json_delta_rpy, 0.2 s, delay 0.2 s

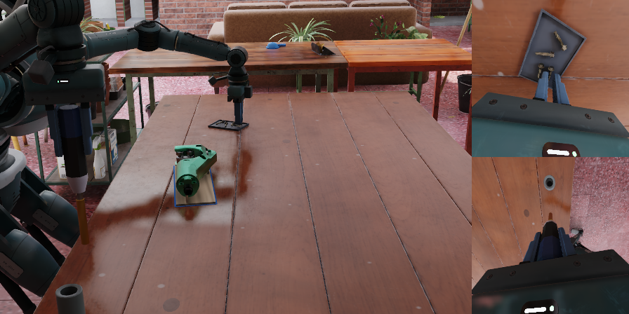R 356 -673 298, 0 0 -100, -99 -17 0, 31. L 579 404 23, 0 0 -100, 21 98 0, 11. Base. Camera 631 -1541 591, -3 94 -34, 100 2 -2

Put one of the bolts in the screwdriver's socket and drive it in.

{"right": {"grip": 0.00}, "left": {"position": {"x": 0.4, "y": -0.5, "z": -1.9}}}
